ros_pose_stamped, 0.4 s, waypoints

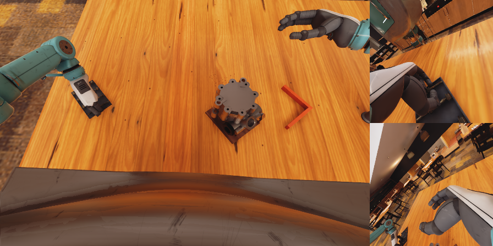R 530 -245 281, -15 98 -15, 96 11 -24, 48, tips 15 16 124, 21 78 125, 4 79 125. L 419 354 3, -7 8 -99, 72 69 1, 5, tips 18 -33 106, 18 -61 108, 6 -44 74. Base. Head 3 66. Camera 122 2 594, 40 2 -92, 4 -100 0
right_pose: {position: {x: 0.5298, y: -0.2454, z: 0.2810}, orientation: {x: -0.562, y: -0.512, z: -0.358, w: 0.542}}
right_gripper: {position: 0.0477}
right_thumb: {thumb_x: 0.0150, thumb_y: 0.0158, thumb_z: 0.1241}
right_index: {index_x: 0.0210, index_y: 0.0783, index_z: 0.1250}
right_middle: {middle_x: 0.0042, middle_y: 0.0788, middle_z: 0.1253}
left_pose: {position: {x: 0.4185, y: 0.3542, z: 0.0027}, orientation: {x: -0.391, y: -0.919, z: -0.023, w: 0.045}}
left_gripper: {position: 0.0047}
left_thumb: {thumb_x: 0.0178, thumb_y: -0.0325, thumb_z: 0.1063}
left_index: {index_x: 0.0180, index_y: -0.0609, index_z: 0.1076}
left_middle: {middle_x: 0.0064, middle_y: -0.0435, middle_z: 0.0741}
base: {forward: 0.0000, left: 0.0000, turn_left: 0.000}
head: {pan: 0.044, tilt: 1.159}

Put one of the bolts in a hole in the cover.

right_pose: {position: {x: 0.5295, y: -0.2452, z: 0.2812}, orientation: {x: -0.562, y: -0.512, z: -0.358, w: 0.542}}
right_gripper: {position: 0.0482}
right_thumb: {thumb_x: 0.0150, thumb_y: 0.0155, thumb_z: 0.1241}
right_index: {index_x: 0.0211, index_y: 0.0785, index_z: 0.1250}
right_middle: {middle_x: 0.0043, middle_y: 0.0790, middle_z: 0.1253}
left_pose: {position: {x: 0.4232, y: 0.3598, z: -0.0002}, orientation: {x: -0.326, y: -0.944, z: -0.020, w: 0.048}}
left_gripper: {position: 0.0004}
left_thumb: {thumb_x: 0.0178, thumb_y: -0.0365, thumb_z: 0.1042}
left_index: {index_x: 0.0180, index_y: -0.0579, index_z: 0.1056}
left_middle: {middle_x: 0.0064, middle_y: -0.0435, middle_z: 0.0711}
